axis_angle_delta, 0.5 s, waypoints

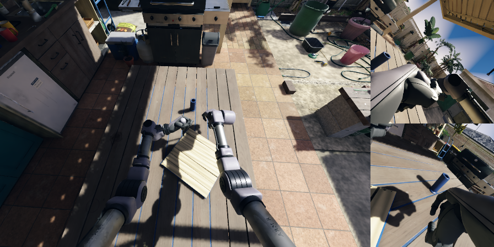R 676 -149 818, 0 0 -100, 90 45 0, 5, tips 16 32 108, 22 61 109, 5 44 74, -11 40 66, -27 38 59. L 567 -46 962, -40 -91 10, -92 39 -7, 0, tips 35 -63 103, 21 -37 69, 5 -36 69, -11 -32 63, -26 -32 57. Base. Head 0 60. Camera 227 0 1581, 50 0 -87, 0 -100 0

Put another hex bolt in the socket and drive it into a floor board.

right position: 0.0 0.0 0.0; gripper: 0.5; thumb: 0.0 0.0 0.0; index: 0.0 0.0 0.0; middle: 0.0 0.0 0.0; ring: 0.0 0.0 -0.1; little: 0.0 0.0 0.0
left position: 0.2 -0.1 0.1; rotation: -0.78 -0.61 -0.14 0.2; thumb: -0.1 -0.2 -0.1; index: -0.2 -0.8 -1.3; middle: 0.3 -0.8 -1.1; ring: 0.1 -1.2 -0.8; little: 0.1 -0.9 -0.9
